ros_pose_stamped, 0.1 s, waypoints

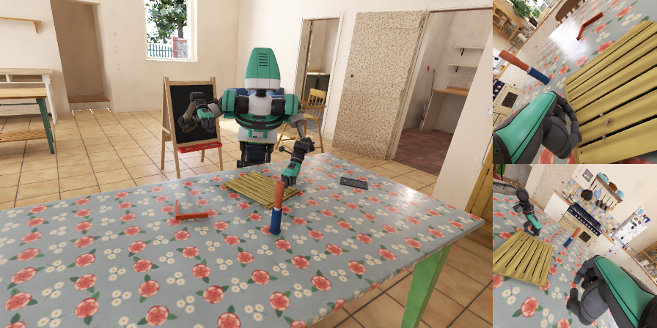R 552 -241 1009, 21 14 -97, 79 55 25, 1, tips 18 35 106, 18 59 108, 6 44 74, -10 40 66, -21 39 59. L 682 165 794, 3 5 -100, -85 52 1, 0, tips 18 -40 106, 19 -53 107, 7 -45 63, -11 -43 56, -22 -42 50. Base. Camera 1931 0 1424, -92 -3 -38, -6 100 6
right_pose: {position: {x: 0.5523, y: -0.2405, z: 1.0088}, orientation: {x: 0.460, y: 0.879, z: 0.113, w: 0.059}}
right_gripper: {position: 0.0015}
right_thumb: {thumb_x: 0.0178, thumb_y: 0.0349, thumb_z: 0.1062}
right_index: {index_x: 0.0182, index_y: 0.0591, index_z: 0.1082}
right_middle: {middle_x: 0.0063, middle_y: 0.0437, middle_z: 0.0742}
right_ring: {ring_x: -0.0096, ring_y: 0.0400, ring_z: 0.0660}
right_little: {little_x: -0.0209, little_y: 0.0389, little_z: 0.0594}
left_pose: {position: {x: 0.6825, y: 0.1653, z: 0.7943}, orientation: {x: -0.487, y: 0.873, z: 0.016, w: 0.024}}
left_gripper: {position: 0.0000}
left_thumb: {thumb_x: 0.0180, thumb_y: -0.0401, thumb_z: 0.1057}
left_index: {index_x: 0.0190, index_y: -0.0528, index_z: 0.1074}
left_middle: {middle_x: 0.0068, middle_y: -0.0446, middle_z: 0.0628}
left_ring: {ring_x: -0.0105, ring_y: -0.0431, ring_z: 0.0556}
left_little: {little_x: -0.0216, little_y: -0.0417, little_z: 0.0505}
base: {forward: 0.0000, left: 0.0000, turn_left: 0.000}

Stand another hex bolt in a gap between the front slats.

right_pose: {position: {x: 0.5526, y: -0.2400, z: 1.0082}, orientation: {x: 0.453, y: 0.883, z: 0.113, w: 0.057}}
right_thumb: {thumb_x: 0.0177, thumb_y: 0.0342, thumb_z: 0.1063}
right_index: {index_x: 0.0182, index_y: 0.0590, index_z: 0.1081}
right_middle: {middle_x: 0.0060, middle_y: 0.0437, middle_z: 0.0738}
right_ring: {ring_x: -0.0097, ring_y: 0.0406, ring_z: 0.0652}
right_little: {little_x: -0.0208, little_y: 0.0389, little_z: 0.0594}
left_pose: {position: {x: 0.6975, y: 0.1321, z: 0.7932}, orientation: {x: -0.434, y: 0.900, z: 0.016, w: 0.030}}
left_gripper: {position: 0.0003}
left_thumb: {thumb_x: 0.0182, thumb_y: -0.0444, thumb_z: 0.1023}
left_index: {index_x: 0.0197, index_y: -0.0487, index_z: 0.1049}
left_middle: {middle_x: 0.0068, middle_y: -0.0447, middle_z: 0.0628}
left_ring: {ring_x: -0.0098, ring_y: -0.0426, ring_z: 0.0561}
left_little: {little_x: -0.0211, little_y: -0.0414, little_z: 0.0508}
base: {forward: -0.0001, left: 0.0004, turn_left: 0.000}
